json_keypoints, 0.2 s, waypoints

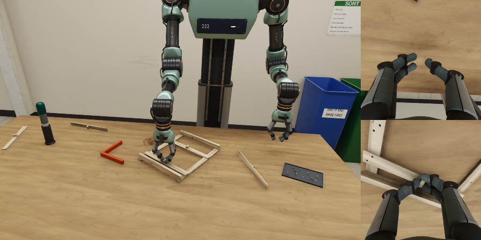R 501 -208 35, 0 1 -100, 5 100 1, 1, tips 0 -10 145, 12 8 146, -12 9 147. L 304 299 69, -1 1 -100, 0 -100 -1, 16, tips 0 17 146, 12 -16 146, -12 -16 146. Base. Camera 1302 -45 605, -90 -11 -43, -13 99 1
{"right": {"points": [501.0, -209.6, 155.2, 500.1, -218.5, 35.0, 501.2, -197.5, 35.3], "thumb": [0.0, -9.7, 145.4], "index": [11.5, 7.6, 146.5], "middle": [-11.5, 9.2, 146.7]}, "left": {"points": [305.7, 297.7, 188.8, 304.1, 280.9, 68.7, 304.1, 317.0, 69.1], "thumb": [0.0, 16.9, 145.6], "index": [11.5, -16.3, 146.1], "middle": [-11.5, -16.3, 146.3]}, "base": [0.0, 0.0, 0.000]}

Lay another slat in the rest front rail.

{"right": {"points": [501.8, -209.4, 153.3, 500.9, -217.7, 33.1, 502.0, -197.7, 33.4], "thumb": [0.0, -8.4, 145.0], "index": [11.5, 7.1, 146.3], "middle": [-11.5, 7.3, 146.2]}, "left": {"points": [305.5, 297.8, 188.9, 303.9, 280.9, 68.7, 304.0, 317.3, 69.1], "thumb": [0.0, 17.7, 145.8], "index": [11.5, -16.4, 146.1], "middle": [-11.5, -16.4, 146.2]}, "base": [0.1, -0.2, 0.000]}
